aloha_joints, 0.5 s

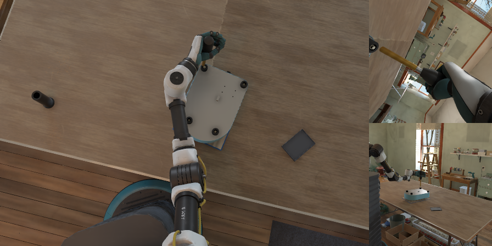R joints 30 12 54 -73 -44 6, 605 -494 256, 0 -98 -19, 100 0 -1, 0, tips 16 42 122, 21 49 125, 5 44 122, -13 47 121, -27 58 109. Torso joints 444. Base. Camera 191 -241 1259, 18 -6 -98, -28 -96 0
[0.519, 0.215, 0.939, -1.268, -0.777, 0.099, 0.00, 0.016, 0.042, 0.122, 0.021, 0.049, 0.125, 0.005, 0.044, 0.122, -0.013, 0.047, 0.121, -0.027, 0.058, 0.109, 0.444, 0.000, 0.000, 0.000]

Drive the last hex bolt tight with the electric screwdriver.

[0.540, 0.230, 0.889, -1.280, -0.764, 0.134, 0.00, 0.023, 0.061, 0.115, 0.018, 0.026, 0.112, 0.004, 0.042, 0.121, -0.013, 0.047, 0.121, -0.026, 0.058, 0.109, 0.444, 0.000, 0.000, 0.000]
